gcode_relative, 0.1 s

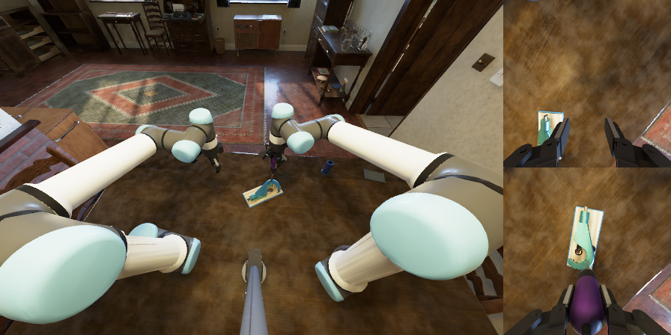R 449 -74 224, -1 0 -100, 77 64 -1, 35. L 408 215 221, 1 0 -100, 83 56 1, 50. Camera -85 5 857, 61 4 -79, 6 -100 0

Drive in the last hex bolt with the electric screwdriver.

T1 G91 G1 X-4.5 Y-5.9 Z6.2 A0.0 B0.0 C0.0 S1.2
